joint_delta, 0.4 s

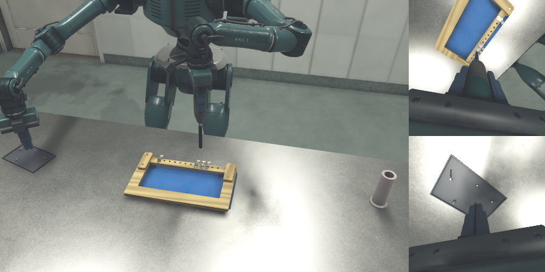R joints 51 42 -47 62 -118 87 155, 548 -384 59, 2 5 -100, -56 83 3, 2. L joints 82 37 -72 94 85 -104 -11, 488 175 260, -1 0 -100, -91 -40 0, 35. Torso joints 409. Base. Camera 1361 393 832, -77 -18 -61, -23 97 0

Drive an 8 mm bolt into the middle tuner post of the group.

R456511506607570452282498 L501500501500501499501465 B500500500
